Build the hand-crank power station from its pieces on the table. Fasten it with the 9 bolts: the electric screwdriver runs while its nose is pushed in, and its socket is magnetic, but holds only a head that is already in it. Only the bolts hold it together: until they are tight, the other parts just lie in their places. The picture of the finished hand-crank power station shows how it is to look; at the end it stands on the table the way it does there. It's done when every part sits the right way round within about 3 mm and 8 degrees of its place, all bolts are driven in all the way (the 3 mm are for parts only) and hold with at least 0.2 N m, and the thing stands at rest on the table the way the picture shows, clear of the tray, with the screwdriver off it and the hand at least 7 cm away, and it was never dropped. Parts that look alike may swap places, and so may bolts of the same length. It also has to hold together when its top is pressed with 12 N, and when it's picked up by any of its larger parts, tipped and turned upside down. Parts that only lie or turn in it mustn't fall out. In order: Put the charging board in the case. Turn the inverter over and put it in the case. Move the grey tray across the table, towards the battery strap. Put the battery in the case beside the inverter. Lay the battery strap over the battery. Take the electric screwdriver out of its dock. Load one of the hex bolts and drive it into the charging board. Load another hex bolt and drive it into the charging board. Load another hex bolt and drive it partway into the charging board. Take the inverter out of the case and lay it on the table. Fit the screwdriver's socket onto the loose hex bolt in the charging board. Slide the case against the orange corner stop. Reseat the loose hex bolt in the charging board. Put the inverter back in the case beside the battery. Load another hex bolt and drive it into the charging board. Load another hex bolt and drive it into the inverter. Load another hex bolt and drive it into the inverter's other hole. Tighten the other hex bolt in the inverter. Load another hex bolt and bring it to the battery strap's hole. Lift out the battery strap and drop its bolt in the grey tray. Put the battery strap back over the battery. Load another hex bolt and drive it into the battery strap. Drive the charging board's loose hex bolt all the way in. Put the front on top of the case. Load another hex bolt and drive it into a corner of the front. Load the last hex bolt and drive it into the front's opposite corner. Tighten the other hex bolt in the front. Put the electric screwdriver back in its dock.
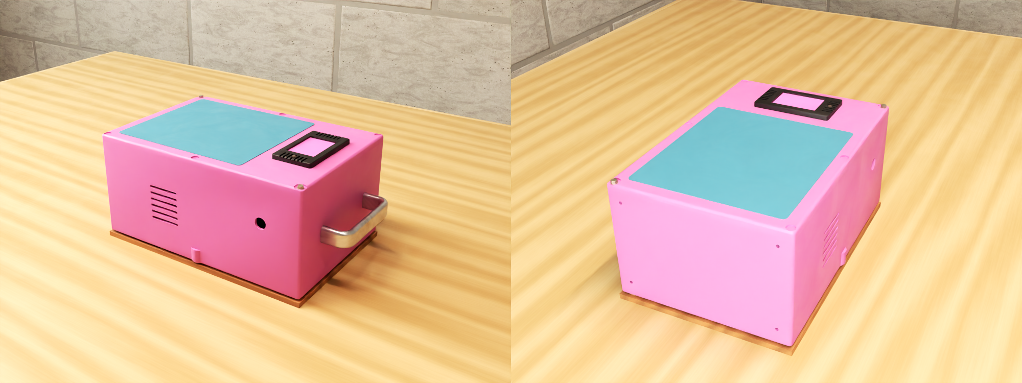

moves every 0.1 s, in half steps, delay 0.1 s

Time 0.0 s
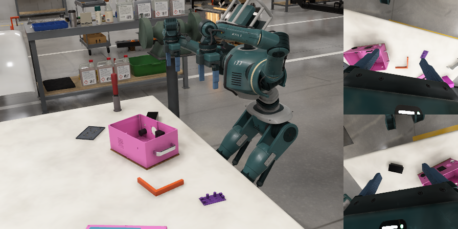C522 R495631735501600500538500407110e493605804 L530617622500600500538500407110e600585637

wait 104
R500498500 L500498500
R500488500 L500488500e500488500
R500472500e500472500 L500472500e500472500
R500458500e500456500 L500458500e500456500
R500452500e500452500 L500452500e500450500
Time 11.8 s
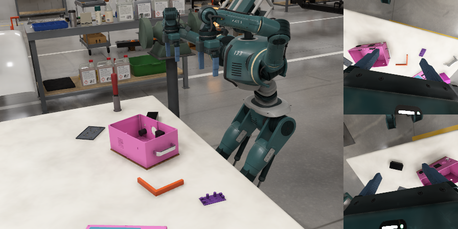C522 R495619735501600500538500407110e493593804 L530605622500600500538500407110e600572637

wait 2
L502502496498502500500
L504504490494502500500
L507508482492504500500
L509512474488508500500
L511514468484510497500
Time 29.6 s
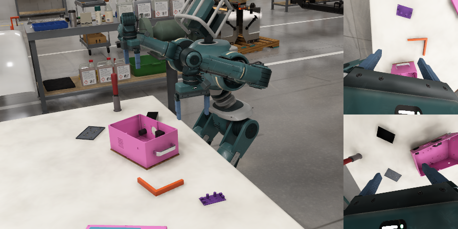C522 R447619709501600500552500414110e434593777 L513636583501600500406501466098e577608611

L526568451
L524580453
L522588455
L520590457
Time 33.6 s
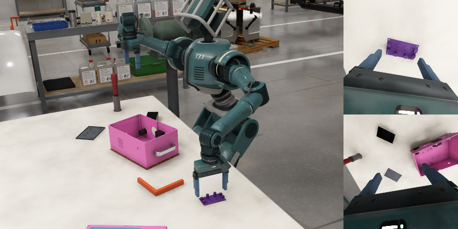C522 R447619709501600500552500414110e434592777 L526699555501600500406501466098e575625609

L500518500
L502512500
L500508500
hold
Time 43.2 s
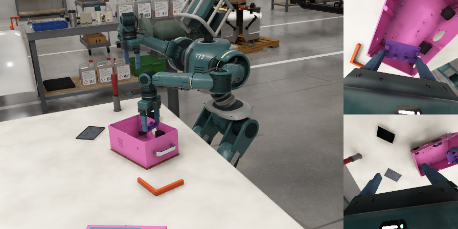C522 R447619709501600500552500414110e434592777 L468667638499600500554500584084e539613613

L489502516500530500500
L496500506500514502500
hold
hold
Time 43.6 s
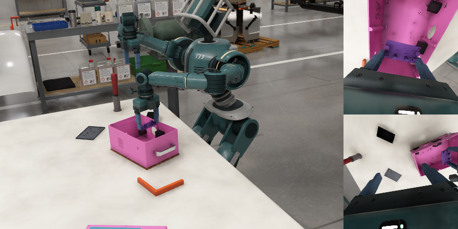C522 R447619709501600500552500414110e434592777 L465668642499600501574500568084e535613614

hold
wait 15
L500504500
L500510500
L500524500
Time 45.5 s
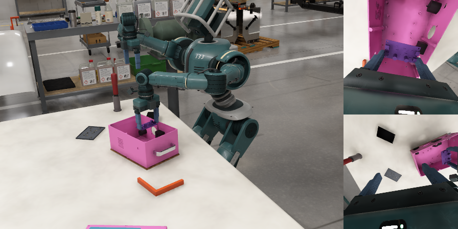C522 R447619709501600500552500414110e434592777 L465668642499600501573500568084e536614614

L500536500500502500500
L502546502
L502552502
L500556500
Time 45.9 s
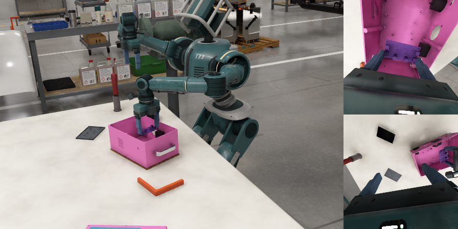C522 R447619709501600500552500414110e434592777 L465675643499600501574500567084e535617614

L498556500
L498554500e496516502
Re500500500 L498550500
L498544500e496518502
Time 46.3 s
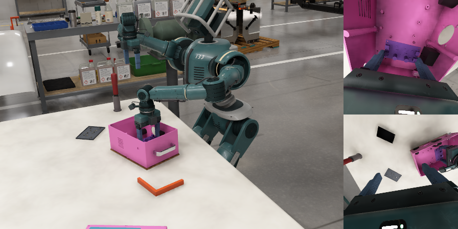C522 R447619709501600500552500414110e434593777 L465687643499600501574500567084e534621614

Re498494502 L500538500
L502536500e500522500
L498520500
L500518500
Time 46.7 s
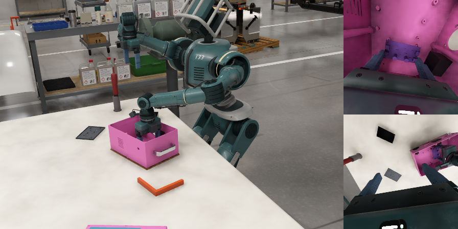C522 R447619709501600500552500414110e434592777 L465695642499600501574500567084e534624614

L498506500
L500504500
hold
hold
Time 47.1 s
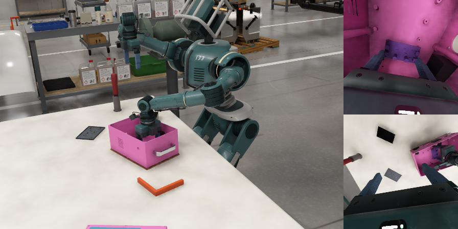C522 R447619709501600500552500414110e435593776 L465698643499600501574500567084e533626614

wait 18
L500502500
hold
L500504500
hold
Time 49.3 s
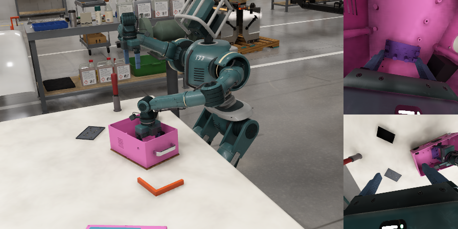C522 R447619709501600500552500414110e435593776 L465698643499600501574500567084e533626614

L500502500500500500514
L500502500500500500508
hold
L500500500
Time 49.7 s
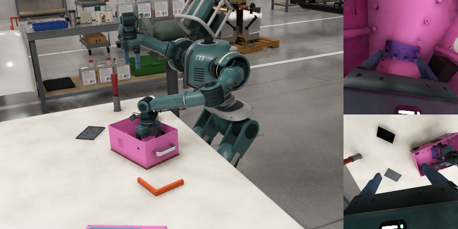C522 R447619709501600500552500414110e435593776 L465698643499600501574500567092e533626614

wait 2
L500496500
L500492500
L500482500
L500470500
